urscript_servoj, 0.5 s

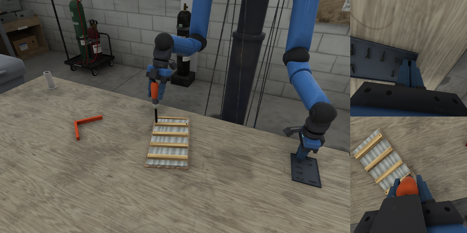R joints 5 1 110 -1 -91 0, 508 -257 176, 33 -5 -94, -9 -100 1, 39. L joints 22 10 73 -2 -89 79, 436 363 18, -12 -1 -99, -98 -19 12, 6. Torso joints 762. Base. Camera 1239 183 665, -74 -35 -58, -43 90 1
servoj([0.0927, 0.0240, 1.9210, -0.0109, -1.5965, -0.0032]) # right
rq_move(149) # right
servoj([0.3755, 0.1785, 1.2692, -0.0296, -1.5573, 1.3858]) # left
rq_move(238) # left
set_torso([0.762])
set_base([0.000, 0.000, 0.0000])

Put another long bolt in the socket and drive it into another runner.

servoj([0.0935, 0.0232, 1.9068, -0.0134, -1.5854, -0.0044]) # right
rq_move(252) # right
servoj([0.3727, 0.1879, 1.2609, -0.0304, -1.5596, 1.3886]) # left
rq_move(236) # left
set_base([0.000, 0.000, 0.0002])
